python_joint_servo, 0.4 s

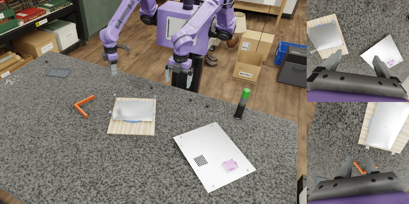R joints 148 -12 -9 97 35 -63 48, 524 -245 201, -1 -1 -100, 68 74 -1, 38. L joints 148 -2 13 82 17 -78 37, 559 149 273, 0 0 -100, 0 100 0, 94. Torso joints 705. Base. Camera 1428 427 919, -69 -32 -65, -43 90 1
right.servo_j([2.585, -0.203, -0.150, 1.698, 0.605, -1.095, 0.830])
right.gripper.move(0.038)
left.servo_j([2.575, -0.043, 0.231, 1.423, 0.290, -1.367, 0.644])
left.gripper.move(0.094)
torso.move(0.705)
base.move(0.000, 0.000, 0.000)

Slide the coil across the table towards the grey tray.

right.servo_j([2.376, -0.217, -0.131, 1.532, 0.601, -1.027, 1.250])
left.servo_j([2.576, -0.043, 0.231, 1.423, 0.291, -1.369, 0.645])
